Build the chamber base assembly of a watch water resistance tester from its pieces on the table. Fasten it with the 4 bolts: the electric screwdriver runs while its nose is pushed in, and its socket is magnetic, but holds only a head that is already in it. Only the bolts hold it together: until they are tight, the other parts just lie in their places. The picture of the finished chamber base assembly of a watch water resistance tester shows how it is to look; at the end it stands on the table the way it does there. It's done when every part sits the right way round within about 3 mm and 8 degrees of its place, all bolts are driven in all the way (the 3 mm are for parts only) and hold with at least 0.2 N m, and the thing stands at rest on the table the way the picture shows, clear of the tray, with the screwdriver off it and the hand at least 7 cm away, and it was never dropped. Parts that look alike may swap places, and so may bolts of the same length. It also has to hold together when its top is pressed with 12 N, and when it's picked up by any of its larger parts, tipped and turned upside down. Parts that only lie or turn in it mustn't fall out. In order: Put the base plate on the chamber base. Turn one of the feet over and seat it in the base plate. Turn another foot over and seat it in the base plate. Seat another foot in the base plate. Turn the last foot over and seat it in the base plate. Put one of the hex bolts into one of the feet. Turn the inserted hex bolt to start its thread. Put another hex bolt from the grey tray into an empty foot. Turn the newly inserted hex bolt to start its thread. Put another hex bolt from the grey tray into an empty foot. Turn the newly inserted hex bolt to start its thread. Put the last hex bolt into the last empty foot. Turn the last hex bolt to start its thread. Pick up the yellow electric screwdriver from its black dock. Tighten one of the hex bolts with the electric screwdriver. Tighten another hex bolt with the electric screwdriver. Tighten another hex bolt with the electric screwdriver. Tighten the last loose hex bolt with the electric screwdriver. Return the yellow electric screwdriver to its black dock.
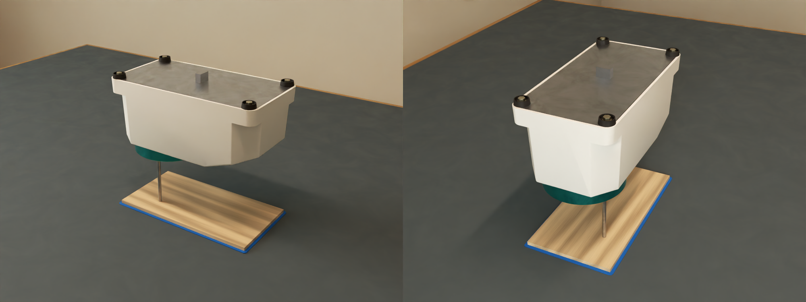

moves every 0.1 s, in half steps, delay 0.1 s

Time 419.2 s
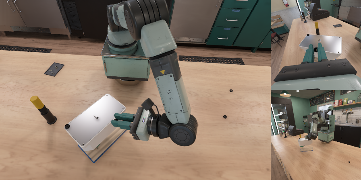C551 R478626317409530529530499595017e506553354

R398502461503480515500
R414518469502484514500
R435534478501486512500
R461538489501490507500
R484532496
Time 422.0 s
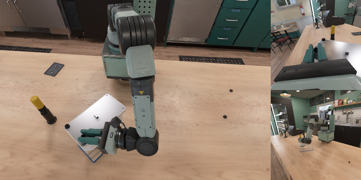C551 R452636308402514514514499599017e500563349

R500504500
R500500500
hold
hold
hold
hold
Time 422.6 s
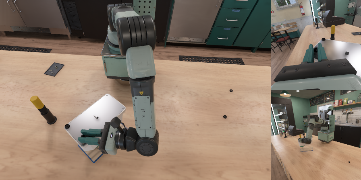C551 R452636308402514514514499599017e500564349

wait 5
R500500500500500500514
R500500500500500500511
hold
hold
R500500500499500497500
R500500500498500490500
R497498501498500479500
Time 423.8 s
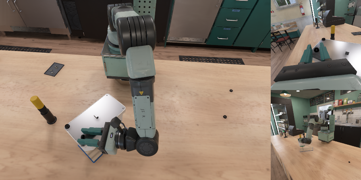C551 R452636308402514514514499599028e500563349

R496498500496500469500
R496498500494500463500
R496500500494500463500
R496500500494500463500
R497500501495500461500
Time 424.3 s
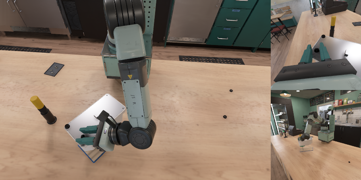C551 R451636308408538513513500599028e492551353

R497500501495500461500
R497500501495500461500
R499502502495500461500
R499502502495500461500
R499502502495500461500
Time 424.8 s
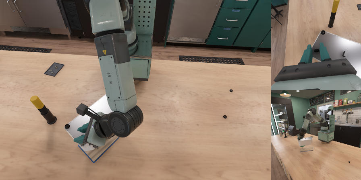C551 R450636308430570510513499599028e479539361

R498504499495500461500
R498504499493500461500
R500504500493500461500
R500506500495500461500
R500506500495500461500
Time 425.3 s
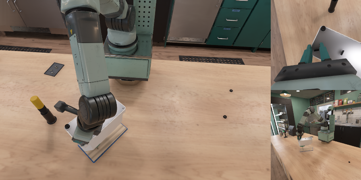C551 R450637308456589506513500599028e465533368

R497506501495500461500
R500504500494500463500e430508527
R500506500495500461500
R500506500495500461500
R500506500495500466500
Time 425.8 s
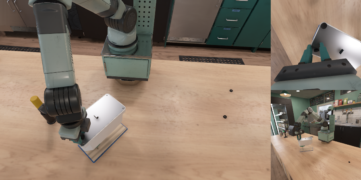C551 R450639308489599501513500599028e448534375

R500504500496500473500
R500504500498500483500
R500502500499500493500
R500500500
hold
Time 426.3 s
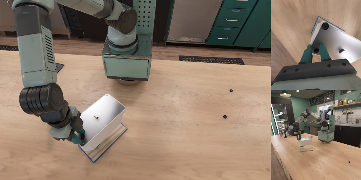C551 R450640308514599498513500599028e437539378

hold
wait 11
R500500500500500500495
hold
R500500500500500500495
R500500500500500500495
